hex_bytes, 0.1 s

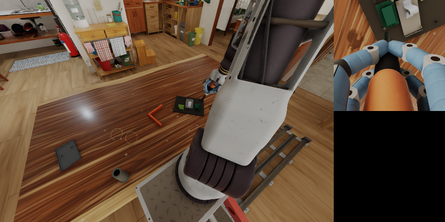R 264 448 552, -16 96 21, -85 -24 47, 0, tips 20 -7 145, 18 5 145, -18 4 145, -18 -9 146. Base. Head -34 50. Camera 1383, 0 77 64, 100 0 0

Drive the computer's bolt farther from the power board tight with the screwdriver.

82C7FF7F17F47B270FFF3800800800800800800800800800800800800800800800800800
